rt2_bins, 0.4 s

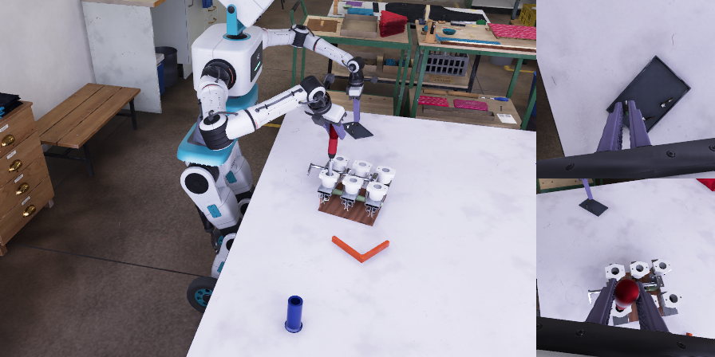R 471 -252 288, 31 53 -79, 87 -50 0, 34. L 544 391 41, 14 -1 -99, -11 -99 -1, 11. Base. Camera 501 -1699 1041, -15 82 -55, 98 19 2

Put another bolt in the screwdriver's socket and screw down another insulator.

0 128 128 122 128 128 128 255 128 128 128 128 128 128 234 128 128 128
